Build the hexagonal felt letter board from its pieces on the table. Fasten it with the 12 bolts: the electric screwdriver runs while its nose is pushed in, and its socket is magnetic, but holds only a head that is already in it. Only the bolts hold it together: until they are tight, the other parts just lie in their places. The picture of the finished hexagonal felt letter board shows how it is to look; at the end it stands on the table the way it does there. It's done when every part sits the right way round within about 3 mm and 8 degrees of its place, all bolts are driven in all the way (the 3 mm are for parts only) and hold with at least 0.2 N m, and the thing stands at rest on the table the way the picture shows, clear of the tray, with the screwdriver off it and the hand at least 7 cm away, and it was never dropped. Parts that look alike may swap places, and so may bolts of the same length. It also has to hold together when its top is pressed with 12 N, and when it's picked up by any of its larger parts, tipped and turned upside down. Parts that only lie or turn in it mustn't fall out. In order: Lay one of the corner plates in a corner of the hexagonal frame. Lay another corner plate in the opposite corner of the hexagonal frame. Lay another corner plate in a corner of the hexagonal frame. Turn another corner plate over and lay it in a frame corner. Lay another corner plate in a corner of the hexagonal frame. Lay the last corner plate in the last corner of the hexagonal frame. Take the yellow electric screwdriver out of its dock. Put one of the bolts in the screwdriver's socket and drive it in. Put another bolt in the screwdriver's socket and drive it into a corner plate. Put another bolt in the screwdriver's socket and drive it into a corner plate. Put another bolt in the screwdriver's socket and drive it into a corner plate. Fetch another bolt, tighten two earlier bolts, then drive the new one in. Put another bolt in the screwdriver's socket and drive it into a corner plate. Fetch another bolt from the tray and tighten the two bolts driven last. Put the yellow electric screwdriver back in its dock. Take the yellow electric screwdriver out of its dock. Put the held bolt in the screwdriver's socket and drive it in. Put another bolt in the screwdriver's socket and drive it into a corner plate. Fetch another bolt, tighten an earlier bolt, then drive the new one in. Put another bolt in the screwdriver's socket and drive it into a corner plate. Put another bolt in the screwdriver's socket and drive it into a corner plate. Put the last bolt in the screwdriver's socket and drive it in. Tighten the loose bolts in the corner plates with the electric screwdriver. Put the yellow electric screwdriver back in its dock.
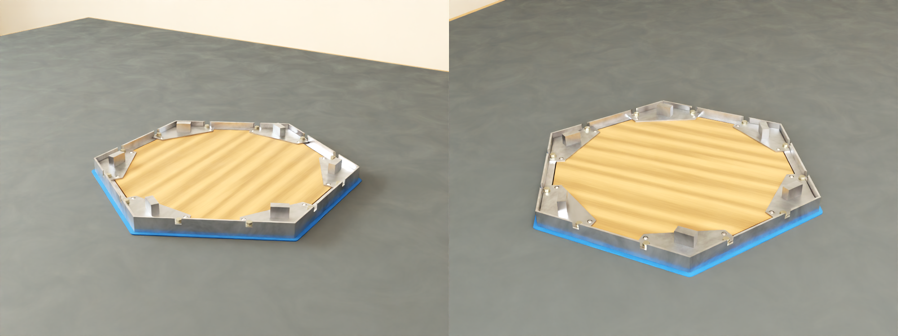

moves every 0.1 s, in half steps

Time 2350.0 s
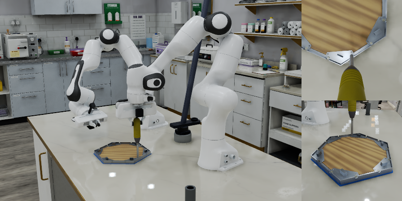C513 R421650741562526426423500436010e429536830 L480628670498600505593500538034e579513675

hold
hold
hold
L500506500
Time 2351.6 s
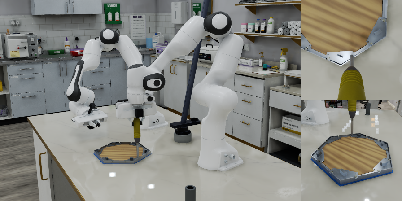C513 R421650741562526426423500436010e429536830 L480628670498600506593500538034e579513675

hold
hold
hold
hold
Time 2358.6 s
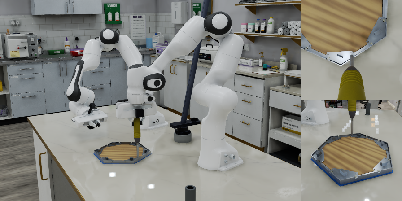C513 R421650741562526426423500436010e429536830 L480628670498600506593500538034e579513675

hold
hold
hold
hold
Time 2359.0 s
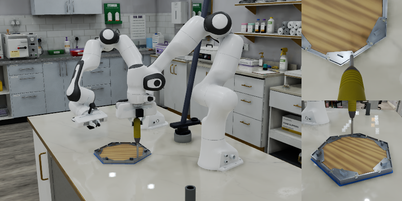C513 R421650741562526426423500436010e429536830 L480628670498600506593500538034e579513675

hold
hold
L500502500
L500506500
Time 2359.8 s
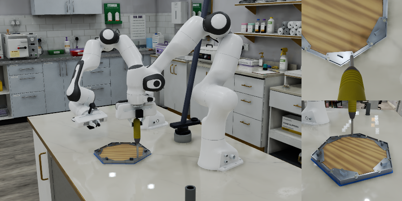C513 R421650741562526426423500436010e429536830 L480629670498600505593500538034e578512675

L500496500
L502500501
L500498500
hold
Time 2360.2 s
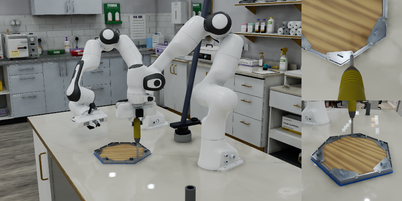C513 R421650741562526426423500436010e429536830 L480628670498600505593500538034e579513675

hold
hold
hold
hold
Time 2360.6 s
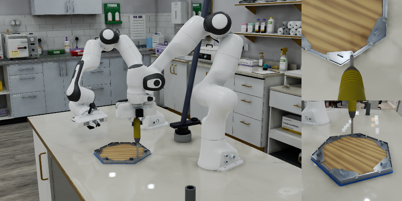C513 R421650741562526426423500436010e429536830 L480628670498600506593500538034e579512675

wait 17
L500500500
L500504500
L500506500
L502510501
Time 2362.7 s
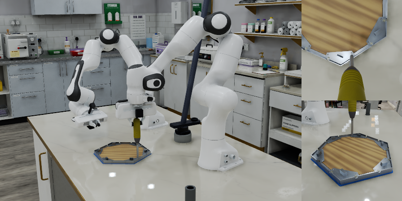C513 R421650741562526426423500436010e429536830 L480629670498600505593500538034e578512675

L502510501
L502506501
L502500501
L502498501
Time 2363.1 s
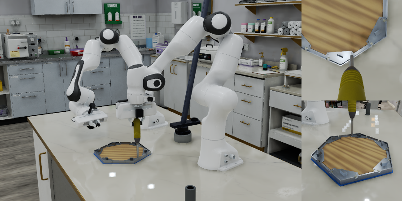C513 R421650741562526426423500436010e429536830 L480629670498600505593500538034e578512675

L501498498
hold
L500500500
hold
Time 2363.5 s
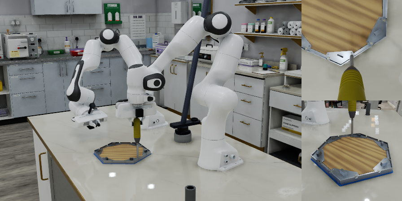C513 R421650741562526426423500436010e429536830 L480628670498600505593500538034e579512675

hold
hold
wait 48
L500498500
L500494500
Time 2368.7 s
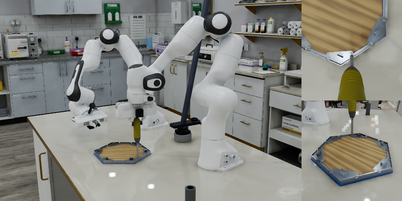C513 R421650741562526426423500436010e429536830 L480628670498600505593500538034e579512675

L500486500
L499476502e520506514
L498472504
L498472504
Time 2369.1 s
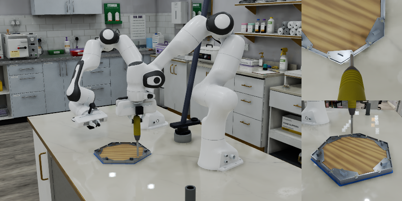C513 R421650741562526426423500436010e429536830 L480625670498600505593500538034e582513677

L499476502
L499482502
L500490500
hold
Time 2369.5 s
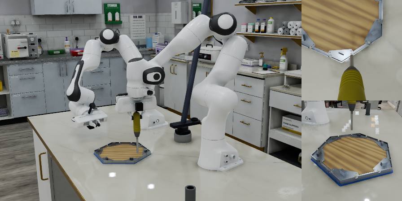C513 R421650741562526426423500436010e429536830 L480621671498600505593500538034e585514678

hold
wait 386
L498498499500498500500
L491498496500492500500
L482498491500482500500
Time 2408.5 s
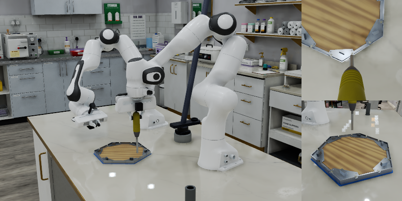C513 R421650741562526426423500436010e429536830 L479621670498600505591500540034e584514678

L466498483500468500500
L454496477500454500500
L447498476500450500500
L449498477499452502500
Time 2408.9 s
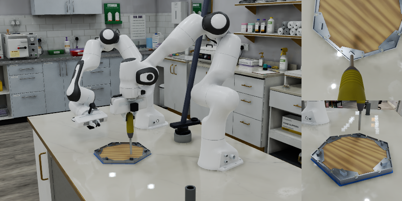C513 R421650741561526426423500436010e430536830 L471621666497600504577499563034e574512676

L462498481500464500500
L475496487500476500500e477500497
L487498494
hold
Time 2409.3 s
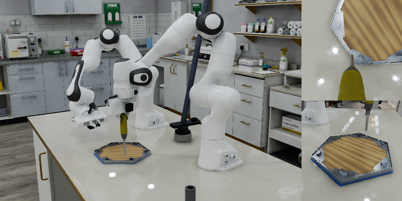C513 R421650741561526426423500436010e430536830 L464621663496600503560500580034e568512674

L500498500499500502500
hold
hold
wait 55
L500500500
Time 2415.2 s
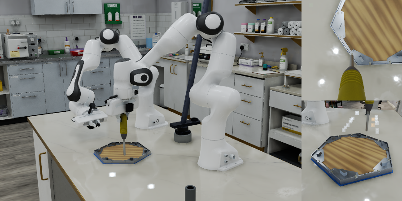C513 R421650741562526426423500436010e429536830 L464621663495600503560500580034e568512674

L503510499
L505518498
L504518497
L501516498
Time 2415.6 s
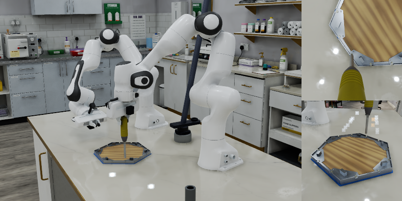C513 R421650741562526426423500436010e430536830 L464624662495600503560500580034e567512673

L500514500
L500510500
L500508500
L500506500
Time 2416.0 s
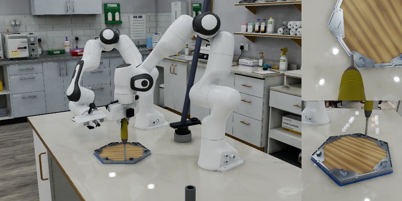C513 R421650741562526426423500436010e430536830 L464627662495600503560500580034e564512671

L500504500
L500502500
L500502500
hold
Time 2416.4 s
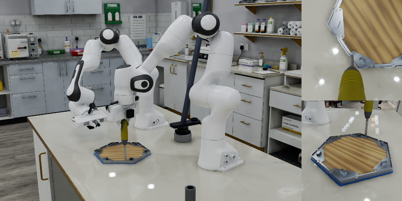C513 R421650741562526426423500436010e430536830 L464628662496600503560500580034e564511671

L500500500
L500502500
L500502500
L500500500
hold
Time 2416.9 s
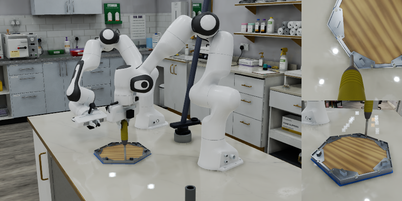C513 R421650741562526426423500436010e429536830 L464628662496600503560500580034e563511670

hold
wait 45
L500504500
L500510500
L500510500
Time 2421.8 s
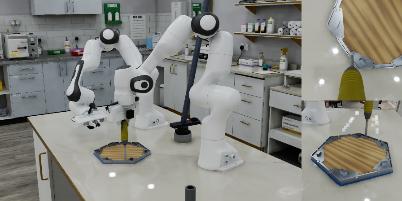C513 R421650741562526426423500436010e429536830 L464629662496600503560500580034e563511670

L500502500
L502496501
L502498501
L502500501
